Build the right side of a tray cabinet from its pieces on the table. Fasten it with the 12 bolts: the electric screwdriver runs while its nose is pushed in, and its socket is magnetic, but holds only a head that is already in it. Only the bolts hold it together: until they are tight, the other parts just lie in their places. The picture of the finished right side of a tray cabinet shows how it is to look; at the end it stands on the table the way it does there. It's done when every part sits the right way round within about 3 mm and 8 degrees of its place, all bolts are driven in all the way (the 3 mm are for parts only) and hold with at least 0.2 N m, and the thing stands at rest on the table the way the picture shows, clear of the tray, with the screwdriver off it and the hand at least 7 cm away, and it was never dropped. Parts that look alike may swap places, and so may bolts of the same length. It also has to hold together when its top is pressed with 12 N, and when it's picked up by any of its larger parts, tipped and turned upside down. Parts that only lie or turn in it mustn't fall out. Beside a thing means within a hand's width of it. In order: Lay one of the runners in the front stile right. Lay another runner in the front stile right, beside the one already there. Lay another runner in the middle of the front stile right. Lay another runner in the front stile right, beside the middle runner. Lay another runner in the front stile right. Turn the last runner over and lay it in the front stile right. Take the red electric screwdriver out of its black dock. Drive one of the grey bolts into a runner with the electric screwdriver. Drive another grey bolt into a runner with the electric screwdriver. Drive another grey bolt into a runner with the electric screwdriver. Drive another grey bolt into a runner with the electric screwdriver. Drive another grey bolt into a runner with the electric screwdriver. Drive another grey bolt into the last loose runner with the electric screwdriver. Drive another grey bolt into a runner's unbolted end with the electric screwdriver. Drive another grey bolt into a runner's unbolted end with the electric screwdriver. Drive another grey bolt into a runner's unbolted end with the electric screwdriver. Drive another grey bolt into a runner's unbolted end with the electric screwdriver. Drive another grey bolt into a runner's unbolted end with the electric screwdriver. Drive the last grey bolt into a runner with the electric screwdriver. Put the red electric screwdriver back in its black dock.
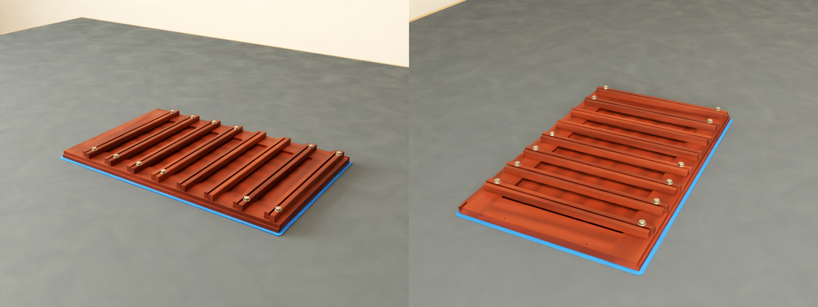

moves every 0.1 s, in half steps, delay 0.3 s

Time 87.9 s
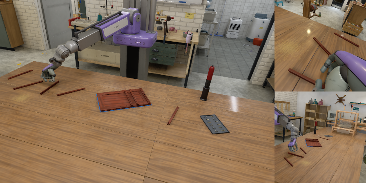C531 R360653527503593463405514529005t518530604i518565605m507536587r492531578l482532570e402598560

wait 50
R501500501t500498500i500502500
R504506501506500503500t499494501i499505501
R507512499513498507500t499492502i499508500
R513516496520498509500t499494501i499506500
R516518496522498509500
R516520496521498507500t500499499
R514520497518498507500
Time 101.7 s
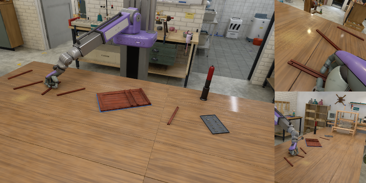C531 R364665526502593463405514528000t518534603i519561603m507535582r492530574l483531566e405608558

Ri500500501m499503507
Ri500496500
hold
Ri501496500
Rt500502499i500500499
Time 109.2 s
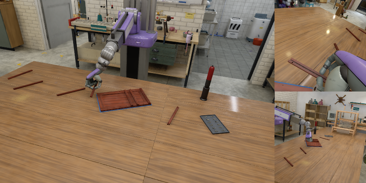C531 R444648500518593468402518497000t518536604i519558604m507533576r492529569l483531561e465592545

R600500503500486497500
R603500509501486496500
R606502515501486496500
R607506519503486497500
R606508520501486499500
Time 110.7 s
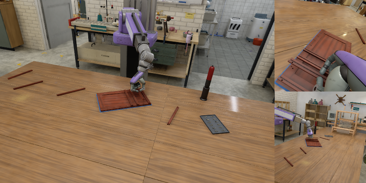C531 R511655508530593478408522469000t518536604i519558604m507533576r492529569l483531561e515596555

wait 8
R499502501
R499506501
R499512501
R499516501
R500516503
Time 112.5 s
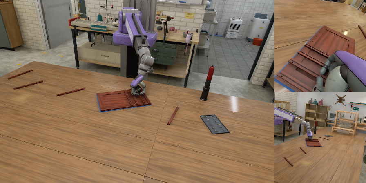C531 R512660509531593478408523469000t518536604i519558604m507533576r492529569l483531561e515600555

hold
hold
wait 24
Rt500502497
hold
hold
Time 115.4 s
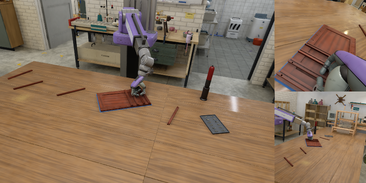C531 R512662508531593478408523469000t518536604i519558604m507533576r492529569l483531561e515602555

Ri500498499
hold
Rt500501499i500499500r500500499
Rt500500501i500499500r500499500l500499500
Rt500499500i500501500r499500500l499500500
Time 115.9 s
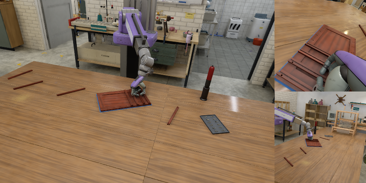C531 R512662508531593478408523469000t518536604i519558604m507533576r492529569l483531561e515602555

Rr500500499l500501500
Rt500498500i500502500r500501500l500501500
Rt500498500l501500500
Rt500495501i499505501m500501502r500500502l500500502
Rt500496500i499506501m500501505r500501503
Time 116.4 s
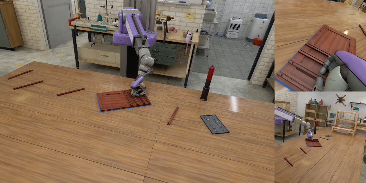C531 R512662508531593478408523469000t518535604i519559604m507533576r492529569l482531561e515602555

Rm500500506r500502505l500500502
Rm500501506r499502506l500501507
Rr499501505
R499500501m500501503l500501506
Rm500501502r500500502
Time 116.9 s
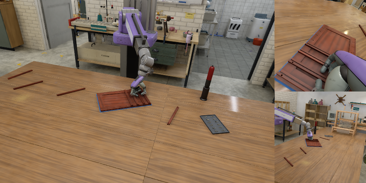C531 R512661508531593478408523469004t518530604i518565605m507533581r492531573l482531563e515602555

R497500503m499501502l500501502
R499496501l500501502
R499488499i499501501m500501502
R500474497500500500500m500502502
R501456501500500503500
R501446504499500504500
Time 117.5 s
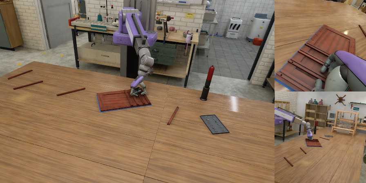C531 R512661509530593478408523469005t518530604i518565605m506535585r491531579l482532570e515602555

R500446503497500506500
R497462500
R499480499
R499494501499502501500
hold
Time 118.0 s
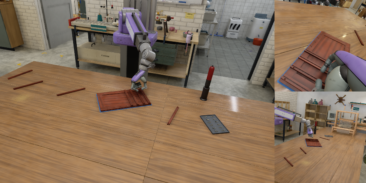C531 R512650509527593477407519468006t518530604i518566606m506536587r491531579l482532570e517593556

R499498501500500500500
hold
hold
hold
hold
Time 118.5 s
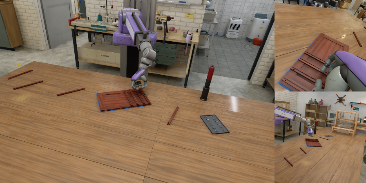C531 R512649508527593477407519469006t518530604i518566606m506536587r491531579l482532570e517592556

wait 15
R500500500
R503506489
R508514473
R511522462500502503500
R512526458
R515528458500502503500
R515526461
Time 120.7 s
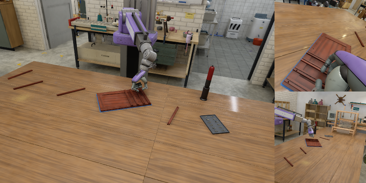C531 R514652504526594477407518469006t518530604i518566606m506536587r491531579l482532570e519595551

R512526472
R503524486
R500520497
R497514500t499502500i500498499
R499508501t500505500i501495499
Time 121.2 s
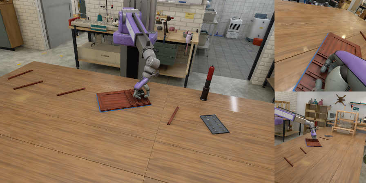C531 R517659495525594477406517470006t518530604i518566606m506536587r491531579l482532570e522601542

R497504503t500505500i501495499
Ri501495499
R499498501i501495499
Ri501495499
Rt500502500i501495499
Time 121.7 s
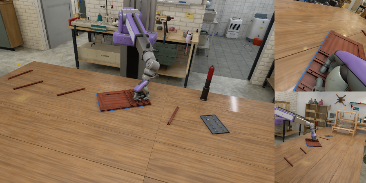C531 R516662495525594476406517470000t518535604i519562605m506536587r491531579l482532570e522603542

Rt500499499i500499500m500500499r500500499
Rt500501498i500500499m500499496r500499496l501500498
Rt500502498i500498499m500498496l501499496
R499500501t500504499m500498496r500499496
R497500500t500503499m500498496r500499496l501499497
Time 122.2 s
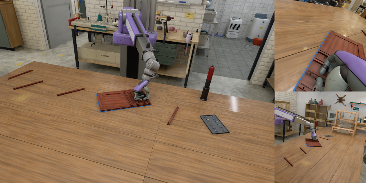C531 R516662495525594476406517470000t518534604i519557604m506536586r491531578l482532570e522603542

Rm500499496r500499496l501500498
R494502500r500499496
Rm500500498l500500499
Rr500500497
R497502500
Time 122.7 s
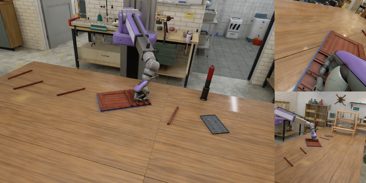C531 R516662495525594476406517470000t518536604i519557604m506534580r491530573l483531564e522603542

Rl501500500
R499504501
hold
hold
hold
hold
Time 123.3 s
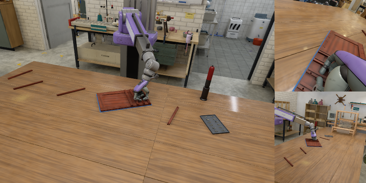C531 R516662495525594476406517470000t518536604i519558604m506534579r492530571l483531563e522604542

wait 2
Rt500501499i500499499r500500499
Rt500499500i500501500r500500501
Rr499500500
R497502500r500500499
Rt500498500i500501500r500500499
Rt500497501i500502501
Rt500493502i499507502m500501502r500500501l500500501
Ri499507501m500501504r500501503l500500502
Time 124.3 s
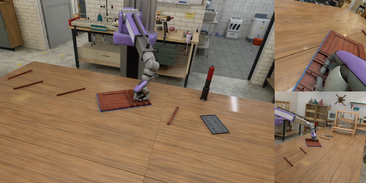C531 R516662495525594476406517470000t518535604i519559604m506534579r491530572l483531563e522604542

Rt499498499i499505500m500502505l499501504
Rm500502507r500501504l499501506
Ri499502501r500501503
Ri499503501m500502504
Rm500502503r500500501l500501502
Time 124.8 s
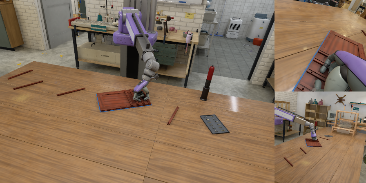C531 R516662495524594476406517470005t518529605i519564604m506535582r492531574l482531566e522604542

Ri499503501m500502503
R496500501
R496498501
R496494501i499503502
R499486501m499500500
R498476513m500499499
R494466528501502499500i500499500m500499498
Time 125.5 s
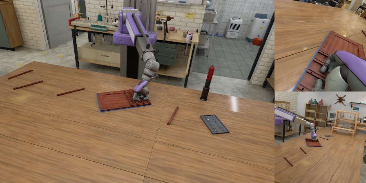C531 R516662495524594476406517470006t518530604i518565604m506537588r492531578l482532571e522604542

R486460544501502496500i500498499
R482454551501502496500
R482458551501502496500
R482466545
R487480529
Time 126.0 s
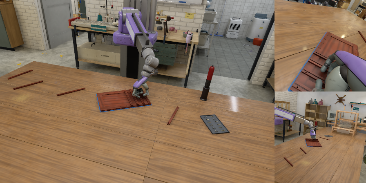C531 R515656500525594477406518471007t518530604i518567606m506537587r492531578l482532571e520598546

hold
R497496503
hold
R499498501
hold
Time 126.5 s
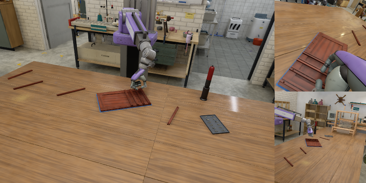C531 R511649509527594477406520472006t518530604i518566605m506537587r492531578l482532571e517592555

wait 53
B500498500
B501493500
B502485500
B502476500
B503467500
B504458501
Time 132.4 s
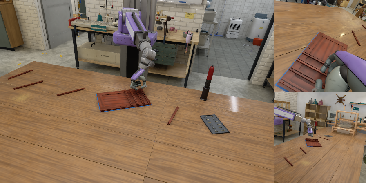C531 R510649509527594477406520472006t518530604i518566605m506537587r492531578l482532571e514592555

B505451501
B506444501
B506439500
B506434501
B507429501
